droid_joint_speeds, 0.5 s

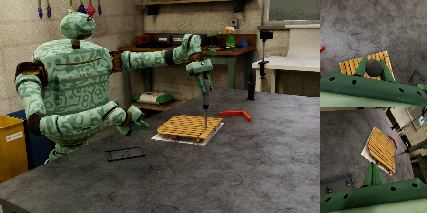R joints 74 23 -51 76 129 -82 80, 602 1 853, -8 87 -49, 41 48 78, 2. L joints 109 38 -72 75 107 -106 62, 710 265 975, 42 -4 -90, -10 -100 0, 34. Torso joints 175. Base. Camera 1631 -921 1314, -69 68 -26, 71 71 -4

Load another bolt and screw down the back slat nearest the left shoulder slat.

[-0.07, -0.14, -0.05, -0.25, 0.47, 0.30, 0.98, 1.00, 0.00, 0.00, 0.00, 0.00, 0.00, 0.00, 0.00, 0.78, 0.000, 0.000, 0.000, 0.000]
